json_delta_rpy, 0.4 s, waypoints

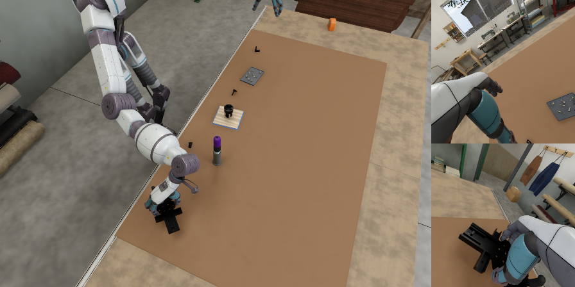R 665 -767 837, 1 -1 -100, -67 -74 0, 72, tips 22 13 153, 34 105 155, 8 107 154. L 660 460 1077, 0 0 -100, -100 0 0, 119, tips 21 14 152, 30 -130 154, 6 -130 154. Base. Camera 1089 -1178 2033, -25 54 -80, 91 42 0

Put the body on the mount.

{"right": {"position": {"x": 0.5, "y": 44.6, "z": 143.3}, "rotation": {"roll": 0.6, "pitch": 0.1, "yaw": 7.2}, "grip": 0.49, "thumb": {"thumb_x": 0.2, "thumb_y": 22.5, "thumb_z": -2.9}, "index": {"index_x": -1.8, "index_y": -10.7, "index_z": -0.7}, "middle": {"middle_x": 0.6, "middle_y": -11.6, "middle_z": -1.2}}, "left": {"position": {"x": -0.7, "y": 0.3, "z": -0.6}, "rotation": {"roll": -0.1, "pitch": 0.2, "yaw": -0.1}}, "base": {"forward": -0.1, "left": 0.0, "turn_left": 0.0}}
